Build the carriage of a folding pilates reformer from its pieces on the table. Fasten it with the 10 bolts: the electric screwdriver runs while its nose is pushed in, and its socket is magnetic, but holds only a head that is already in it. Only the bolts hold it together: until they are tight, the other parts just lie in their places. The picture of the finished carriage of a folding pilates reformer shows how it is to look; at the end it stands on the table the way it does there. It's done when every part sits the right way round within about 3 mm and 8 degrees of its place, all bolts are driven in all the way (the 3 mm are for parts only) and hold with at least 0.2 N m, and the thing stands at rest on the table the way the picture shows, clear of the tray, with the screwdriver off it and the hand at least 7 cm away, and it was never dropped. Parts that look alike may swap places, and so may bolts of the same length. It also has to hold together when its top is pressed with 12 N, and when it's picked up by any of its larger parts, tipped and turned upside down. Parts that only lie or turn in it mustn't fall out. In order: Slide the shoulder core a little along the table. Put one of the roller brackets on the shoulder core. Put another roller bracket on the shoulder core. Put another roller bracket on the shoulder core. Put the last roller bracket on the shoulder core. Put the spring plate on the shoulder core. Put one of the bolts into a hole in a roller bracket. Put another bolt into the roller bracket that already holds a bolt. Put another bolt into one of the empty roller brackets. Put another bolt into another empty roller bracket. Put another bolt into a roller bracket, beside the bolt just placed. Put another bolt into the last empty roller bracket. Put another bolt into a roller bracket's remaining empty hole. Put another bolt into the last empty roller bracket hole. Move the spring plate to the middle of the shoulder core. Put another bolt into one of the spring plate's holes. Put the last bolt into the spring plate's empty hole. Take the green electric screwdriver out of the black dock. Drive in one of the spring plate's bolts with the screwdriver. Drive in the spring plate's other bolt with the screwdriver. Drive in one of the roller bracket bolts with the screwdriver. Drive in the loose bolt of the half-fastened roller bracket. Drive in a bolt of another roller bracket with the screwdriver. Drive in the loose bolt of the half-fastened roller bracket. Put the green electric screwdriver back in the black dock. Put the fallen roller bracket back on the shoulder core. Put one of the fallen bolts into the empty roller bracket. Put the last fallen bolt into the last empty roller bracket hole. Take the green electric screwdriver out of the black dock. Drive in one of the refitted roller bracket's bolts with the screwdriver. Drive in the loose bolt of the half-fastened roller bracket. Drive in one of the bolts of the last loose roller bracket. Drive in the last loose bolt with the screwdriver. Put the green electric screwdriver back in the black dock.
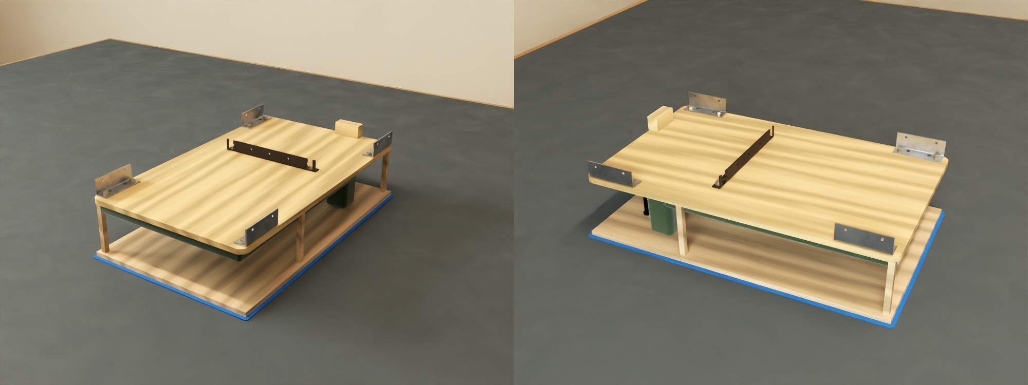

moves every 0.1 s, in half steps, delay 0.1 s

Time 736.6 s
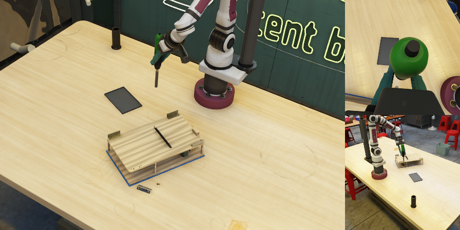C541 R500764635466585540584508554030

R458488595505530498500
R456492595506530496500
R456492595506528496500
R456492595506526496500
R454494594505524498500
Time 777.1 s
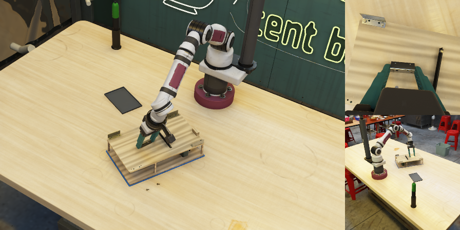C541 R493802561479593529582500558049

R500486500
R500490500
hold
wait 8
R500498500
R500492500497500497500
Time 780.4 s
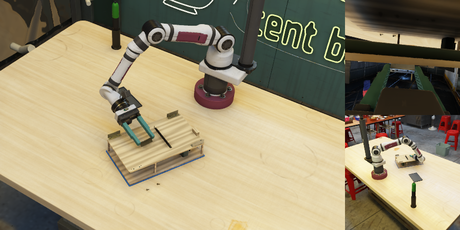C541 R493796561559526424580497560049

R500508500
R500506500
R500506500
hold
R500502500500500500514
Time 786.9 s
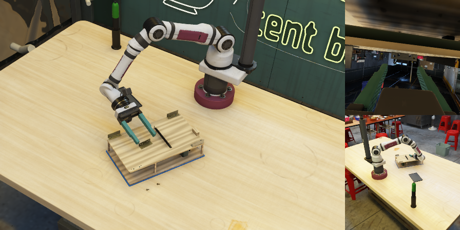C541 R493794561559529425578500562060

R501494498513470547500
R500496500514468551500
R498496499513466553500
R499496497515466554500
R499498497515464554500
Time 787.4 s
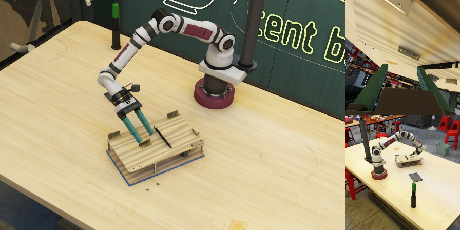C541 R493793561557563447553522582060

R497500497514464551500
R498500495514464551500
R498500495512462551500
R497500497512460551500
R497502497512460551500
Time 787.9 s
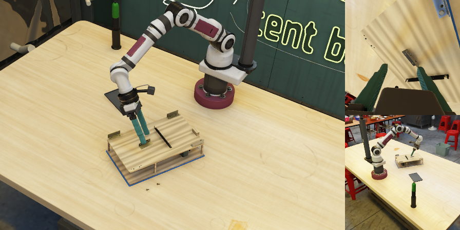C541 R492793560534590471511527596060

R499502497511458548500
R499504497511456546500
R500506500509456546500
R500506500508456543500
R501504498508458539500
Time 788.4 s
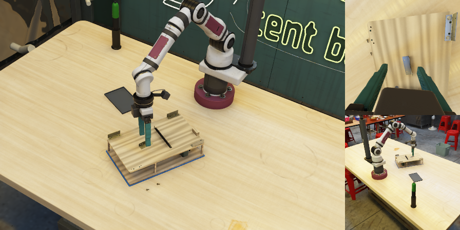C541 R492794560500599486464513592060

R501506498506464530461
R502510501504476518500
R502514501504486508500
R500514500
R499510502502500501500
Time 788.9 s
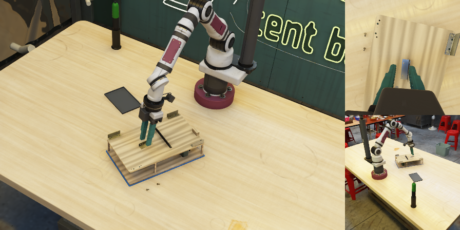C541 R492797559485598489441500581021

R499506502
hold
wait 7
R500502500
R500506500
R500508500
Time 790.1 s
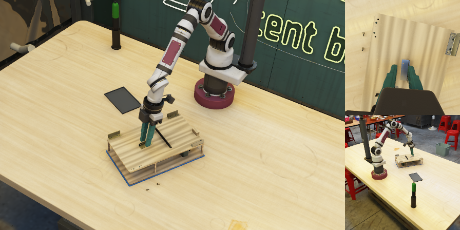C541 R491798560484598489442500581021

R500508500
R500506500
R497504503
R496504505
R496504505
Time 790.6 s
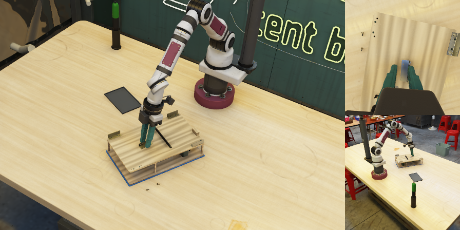C541 R491799560484598489442500581021

R496506505
R496506505
R496506505
hold
R500504500
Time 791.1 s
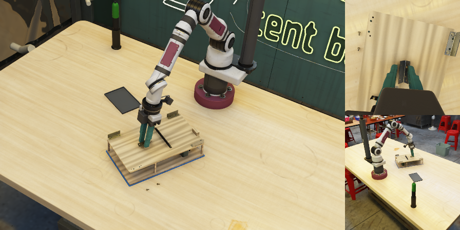C541 R490800561484598489442500581021

R500504500
R500506500
hold
R500504500
hold
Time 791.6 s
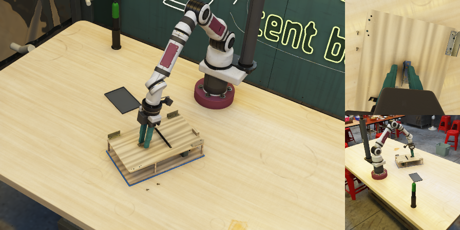C541 R490802561484598489442500581021

R500500500500500500479
hold
hold
hold
hold
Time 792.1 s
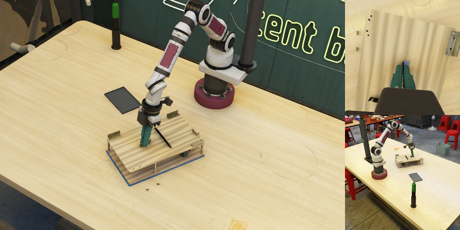C541 R490802561484598489442500581000

hold
hold
hold
hold
hold
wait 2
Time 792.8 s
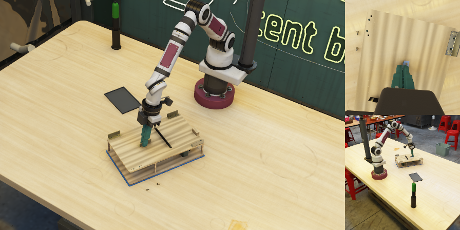C541 R490802561484598489442500581000

hold
hold
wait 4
R500496500
R500492500
R500488500
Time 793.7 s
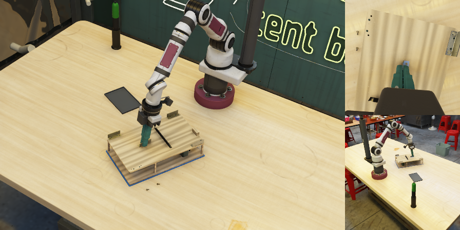C541 R490801561484598489442500581000

R501484498
R499480496
R495476479
R489474452501504498500
R485478427501508498500
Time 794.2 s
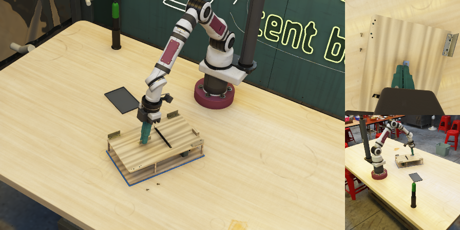C541 R490797560484598489442500581000

R482488411500512500500
R482498407499512502500
R481506409499512502500
R485516429497508501500
R490526456
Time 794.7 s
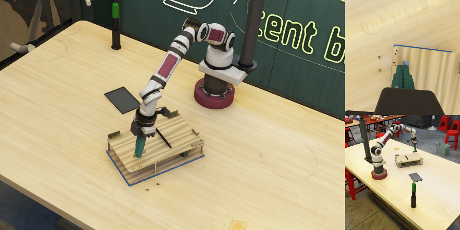C541 R486794538484598493450498587000

R495528479
R498522493
R499514497
R500508500
R500506500
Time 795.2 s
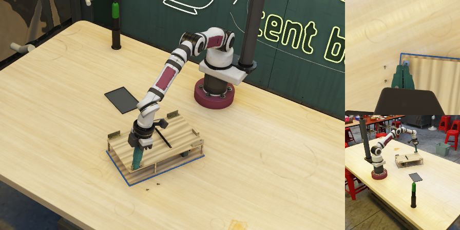C541 R484800532483598492451499587000

R500504500
hold
R500502500
hold
hold
hold
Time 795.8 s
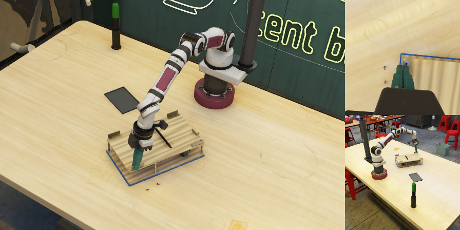C541 R484801532483598491451499587000

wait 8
R500502500
R500504500
R500504500
R500504500
R500504500
R500506500
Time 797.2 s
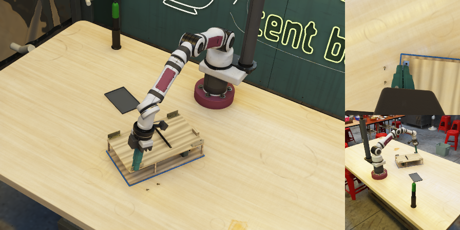C541 R484802532483598491451499587000

hold
hold
hold
hold
hold
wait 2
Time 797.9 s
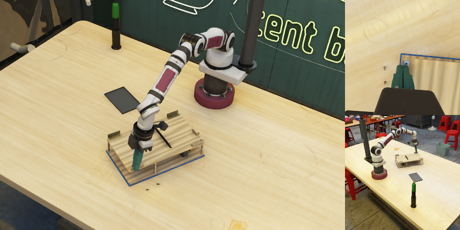C541 R484802532483598491451499587000

hold
R500502500500500500514
R500502500500500500510
hold
hold
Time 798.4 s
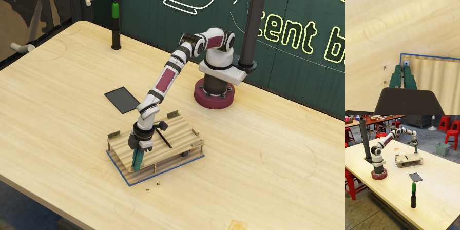C541 R485802532484598492451499587013

hold
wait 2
R500496500
R500490500
R500486500
R500482500
